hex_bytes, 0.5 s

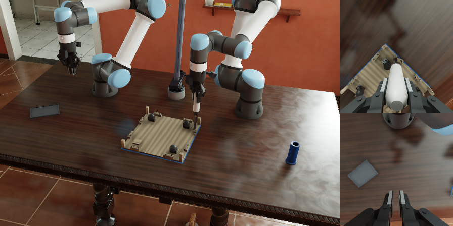R -479 800 1563, -1 100 0, 94 0 -34, 11. L 128 861 1407, 0 100 1, 43 1 -90, 29. Camera 1075, 0 56 83, 100 -1 0

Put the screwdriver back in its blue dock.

800800800800800800DE6800800800800800800C59
